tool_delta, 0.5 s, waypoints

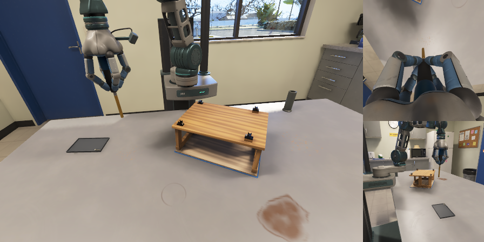R -230 161 520, 1 100 0, -77 0 -64, 16, tips 0 -17 154, 17 0 155, 0 18 155, -17 0 155. Base. Camera 448, -2 51 86, 100 4 0

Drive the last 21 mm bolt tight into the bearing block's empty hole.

R434571552499500489485t500518490i471500480m501466474r531499478 B500500500
